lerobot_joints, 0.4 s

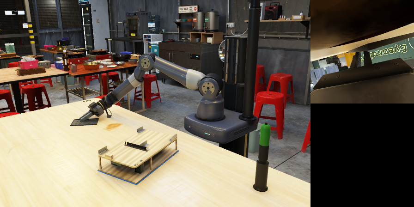R joints 62 77 51 89 50 60, 543 -545 777, 91 -9 -41, 10 100 0, 11. Torso joints 430. Base. Camera 1184 949 1332, -60 -75 -29, -78 63 -3
{"j1.pos": 61.7, "j2.pos": 76.8, "j3.pos": 50.9, "j4.pos": 89.3, "j5.pos": 49.7, "j6.pos": 59.8, "grip.pos": 10, "t1.pos": 430.0, "forward.pos": 0.0, "left.pos": 0.0, "turn_left.pos": 0.0}

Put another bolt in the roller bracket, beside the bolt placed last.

{"j1.pos": 61.6, "j2.pos": 76.8, "j3.pos": 51.1, "j4.pos": 89.0, "j5.pos": 49.4, "j6.pos": 59.9, "grip.pos": 0, "t1.pos": 429.8, "forward.pos": 0.0, "left.pos": 0.2, "turn_left.pos": 0.0}
